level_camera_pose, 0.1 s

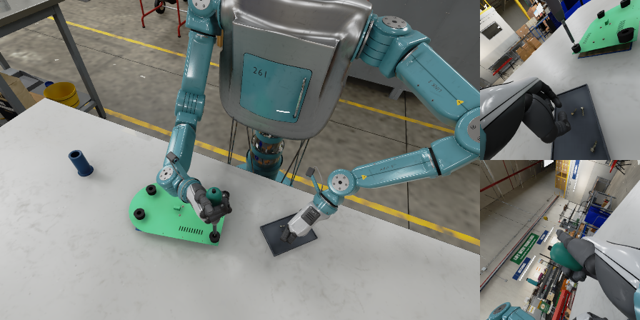R 30 481 289, 91 -42 0, 0 1 -100, 0, tips 64 96 78, 21 31 76, 5 29 62. L 193 703 312, -10 99 5, 70 3 72, 4, tips 18 -33 107, 18 -60 108, 7 -43 74. Base. Camera 1490, 5 77 64, 100 -7 0
R507620322591458500500501400000t500500500i500500500m500500500 L548676328490599505570503572004t500500500i500500500m500500500 B500500500

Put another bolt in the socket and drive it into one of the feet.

R508620322591458500500500400000t500500502i501502489m501505495 L548679328499600500571501570004i500501500
